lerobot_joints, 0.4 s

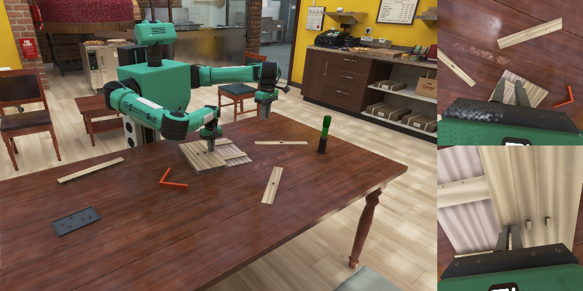R joints 85 3 -103 114 -101 81 -42, 355 93 34, 1 0 -100, -43 -90 0, 7. L joints 96 32 -79 88 95 -104 51, 632 151 275, 0 0 -100, -12 -99 0, 22. Torso joints 549. Base. Camera 1271 -939 747, -57 69 -45, 76 65 1
{"right_j1.pos": 84.8, "right_j2.pos": 3.3, "right_j3.pos": -102.5, "right_j4.pos": 114.1, "right_j5.pos": -100.8, "right_j6.pos": 80.6, "right_j7.pos": -42.5, "right_grip.pos": 6, "left_j1.pos": 96.4, "left_j2.pos": 31.5, "left_j3.pos": -79.1, "left_j4.pos": 88.0, "left_j5.pos": 95.0, "left_j6.pos": -104.2, "left_j7.pos": 50.5, "left_grip.pos": 20, "t1.pos": 548.9, "forward.pos": 0.0, "left.pos": 0.0, "turn_left.pos": 0.0}

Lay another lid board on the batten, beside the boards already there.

{"right_j1.pos": 84.8, "right_j2.pos": 3.2, "right_j3.pos": -102.6, "right_j4.pos": 114.0, "right_j5.pos": -100.8, "right_j6.pos": 80.6, "right_j7.pos": -42.4, "right_grip.pos": 18, "left_j1.pos": 96.4, "left_j2.pos": 31.5, "left_j3.pos": -79.1, "left_j4.pos": 88.0, "left_j5.pos": 95.0, "left_j6.pos": -104.2, "left_j7.pos": 50.5, "left_grip.pos": 20, "t1.pos": 548.9, "forward.pos": 0.1, "left.pos": 0.1, "turn_left.pos": 0.0}
